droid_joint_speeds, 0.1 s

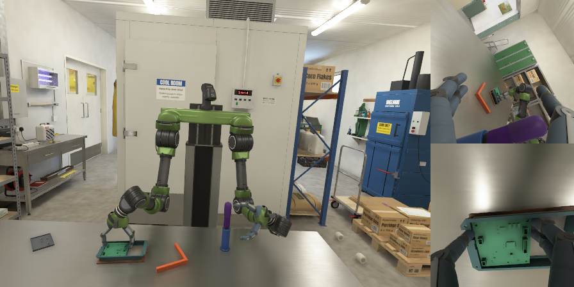R joints 9 13 111 -41 -106 -123, 514 -360 792, 0 -2 -100, -11 99 -2, 93, tips 0 -55 146, 12 55 147, -12 55 147. L joints 22 8 96 127 -94 72, 561 173 949, 50 -87 0, -43 -25 87, 118, tips 0 68 145, 12 -67 146, -12 -67 147. Torso joints 470. Base. Camera 1473 0 1433, -98 5 -17, 4 100 6

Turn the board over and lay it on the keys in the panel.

[0.00, 0.00, 0.00, 0.00, 0.00, 0.00, 0.24, 0.000, -0.012, -0.002, 0.000, 0.022, -0.011, 0.000, 0.012, -0.001, 0.00, 0.00, 0.00, 0.00, 0.00, 0.00, 0.07, 0.000, 0.000, 0.000, 0.000, 0.000, 0.000, 0.000, 0.000, 0.000, 0.000, 0.000, 0.000, 0.00]
